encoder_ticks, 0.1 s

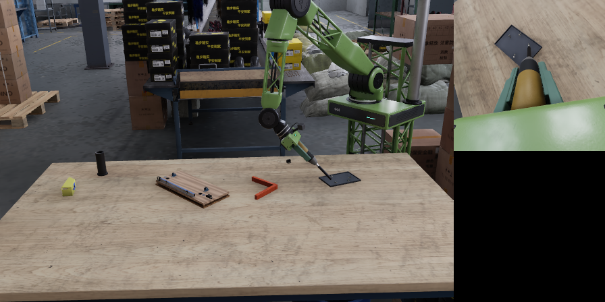R joints -2 50 121 52 50 9, 636 171 105, -40 58 -71, 82 57 0, 34. Torso joints 698. Base. Camera 1980 1373 845, -56 -74 -37, -79 61 -3
2020,2621,3426,2640,2615,2152,34,698,0,0,2048

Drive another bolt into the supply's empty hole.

2015,2621,3434,2654,2611,2142,24,698,0,0,2048
